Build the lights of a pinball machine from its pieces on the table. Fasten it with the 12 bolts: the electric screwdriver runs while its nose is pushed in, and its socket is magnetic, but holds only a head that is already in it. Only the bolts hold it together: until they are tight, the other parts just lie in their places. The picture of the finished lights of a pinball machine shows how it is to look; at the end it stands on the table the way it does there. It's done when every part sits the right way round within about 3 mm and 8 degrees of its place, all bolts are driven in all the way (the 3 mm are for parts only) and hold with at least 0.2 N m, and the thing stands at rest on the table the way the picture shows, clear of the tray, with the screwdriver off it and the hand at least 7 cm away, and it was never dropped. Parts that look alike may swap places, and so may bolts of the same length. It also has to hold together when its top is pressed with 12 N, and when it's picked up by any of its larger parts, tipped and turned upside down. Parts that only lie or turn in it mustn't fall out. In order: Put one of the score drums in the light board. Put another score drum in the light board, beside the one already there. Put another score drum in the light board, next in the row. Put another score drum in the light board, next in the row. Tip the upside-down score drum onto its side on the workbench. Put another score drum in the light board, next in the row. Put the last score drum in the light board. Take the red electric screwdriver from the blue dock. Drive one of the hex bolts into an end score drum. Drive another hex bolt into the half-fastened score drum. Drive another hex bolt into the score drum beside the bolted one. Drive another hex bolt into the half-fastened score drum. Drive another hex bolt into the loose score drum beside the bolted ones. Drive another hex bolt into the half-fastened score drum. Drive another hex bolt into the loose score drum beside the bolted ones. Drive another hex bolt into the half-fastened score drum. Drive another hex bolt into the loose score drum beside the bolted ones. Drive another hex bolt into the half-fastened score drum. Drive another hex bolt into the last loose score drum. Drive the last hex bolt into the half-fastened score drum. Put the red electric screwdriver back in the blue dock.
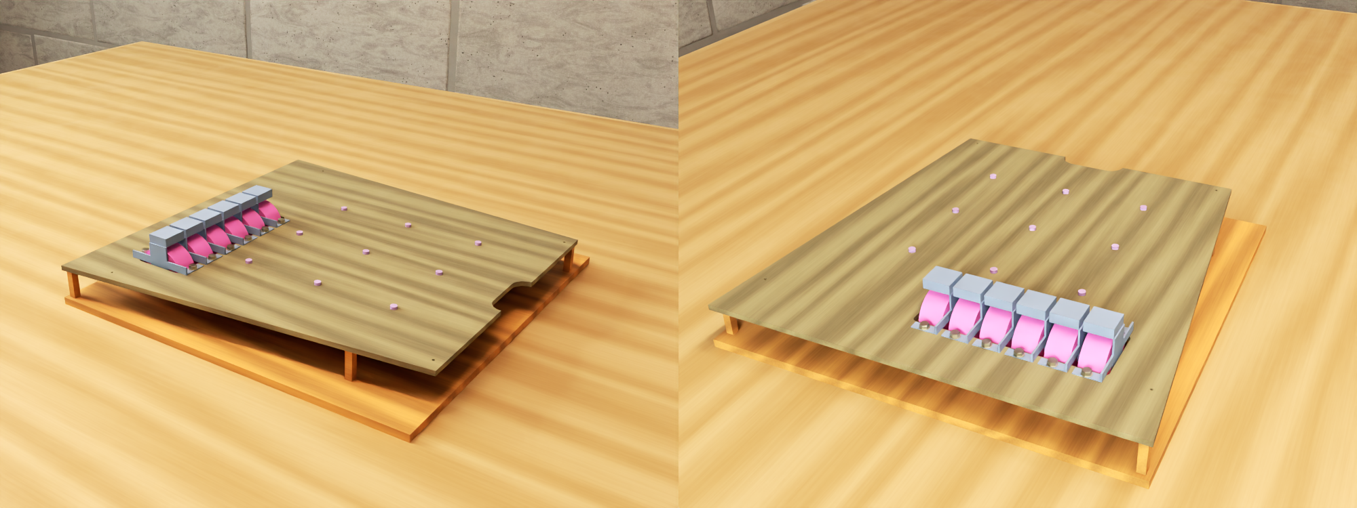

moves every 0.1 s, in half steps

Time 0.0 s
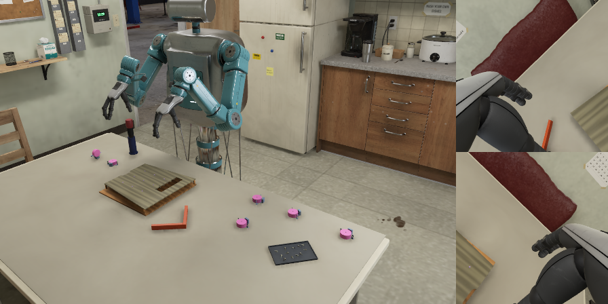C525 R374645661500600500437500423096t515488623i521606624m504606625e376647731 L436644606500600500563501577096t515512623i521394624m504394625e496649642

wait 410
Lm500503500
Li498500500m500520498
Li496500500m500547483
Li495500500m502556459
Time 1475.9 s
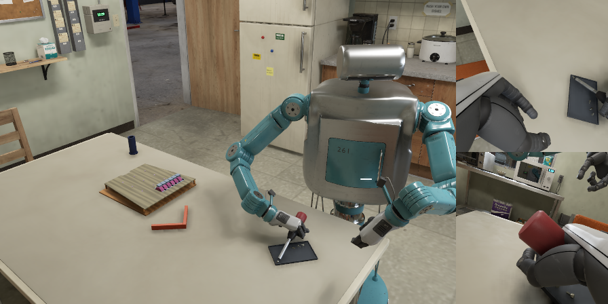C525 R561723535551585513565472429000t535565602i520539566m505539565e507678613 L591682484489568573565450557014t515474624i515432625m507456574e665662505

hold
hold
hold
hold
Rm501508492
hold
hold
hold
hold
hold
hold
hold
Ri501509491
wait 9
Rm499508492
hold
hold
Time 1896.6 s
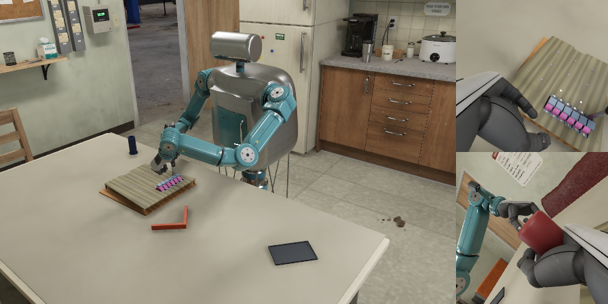C525 R446684634583499444444504417000t534565602i520540565m505540565e441687750 L434681598528568568585450515014t515474624i515432625m507456574e509662578

Ri501509492m500508492
R500506500
hold
hold
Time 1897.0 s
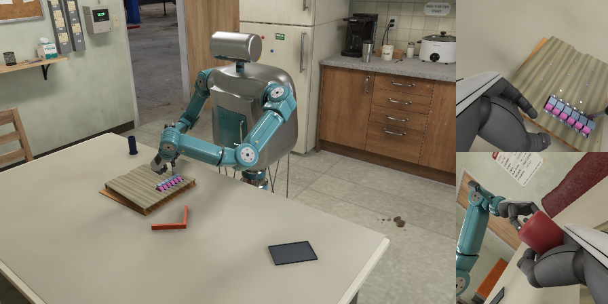C525 R446684634583500444444504417000t534565602i520540565m505540565e441687750 L435681598528568568585450515014t515474624i515432625m507456574e509662578

Ri502509492
R500506500
hold
hold
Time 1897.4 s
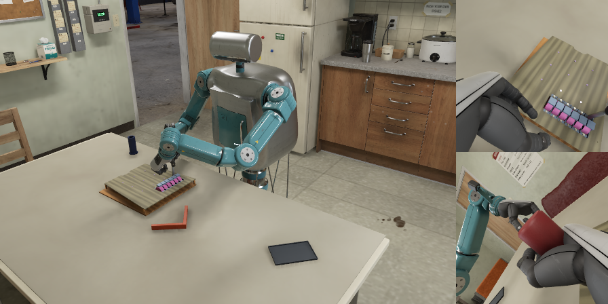C525 R446684634583500444444503417000t534565602i521540565m505539565e441687750 L434681598528568568585450515014t515474624i515432625m507456574e509662578

hold
Rm500507492
hold
hold
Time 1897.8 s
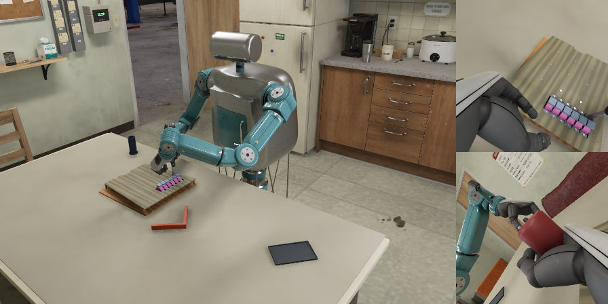C525 R446685634583500444444503417000t534565602i521540565m506539565e441687750 L434681598528568568585450515014t515474624i515432625m507456574e509662578

hold
hold
hold
Ri501509493
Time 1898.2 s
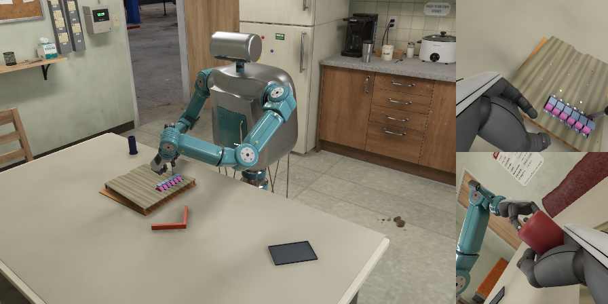C525 R446685634583500444444503417000t534565602i521539565m506539565e441687750 L434682598528568568585450515014t515474624i515432625m507456574e509662578

hold
hold
hold
hold
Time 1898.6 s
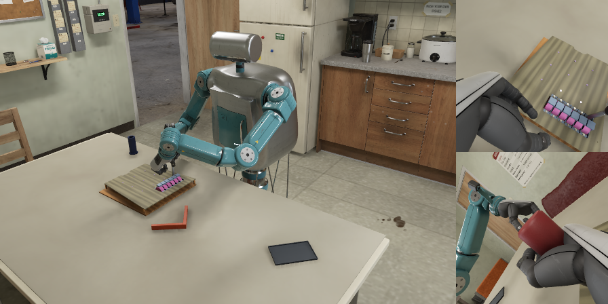C525 R446685634583500444444503417000t534565602i521539565m506539565e441687750 L434681598528568568585450515014t515474624i515432625m507456574e509662578

hold
hold
Ri500509493
hold
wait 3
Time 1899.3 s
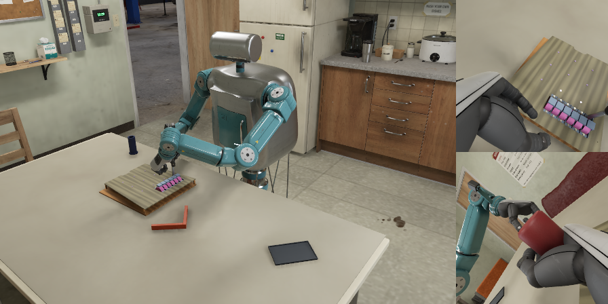C525 R446685634583500444444503417000t534565602i520540565m505539565e441687750 L434681598528568568585450515014t515474624i515432625m507456574e509662578

hold
hold
Ri501509492
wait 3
Rm499508492
Ri502509492
hold
hold
Rm500508492
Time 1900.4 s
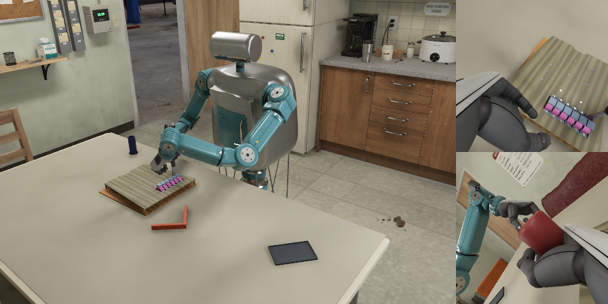C525 R446685634583500444444503417000t534565602i521539565m505539565e441687750 L434681598528568568585450515014t515474624i515432625m507456574e509662578

hold
hold
hold
Rm500508492
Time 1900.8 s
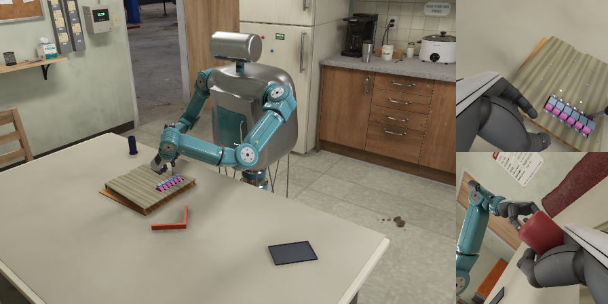C525 R446685634583500444444503417000t534565602i520540565m506539565e441687750 L434681598528568568585450515014t515474624i515432625m507456574e509662578

Ri501509493
hold
hold
hold
hold
Rm501508492
hold
hold
hold
hold
hold
Ri500509492m499508492
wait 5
Ri501509492
hold
hold
Ri502509492
hold
Rm501508493
hold
hold
Rm500508492
hold
hold
hold
hold
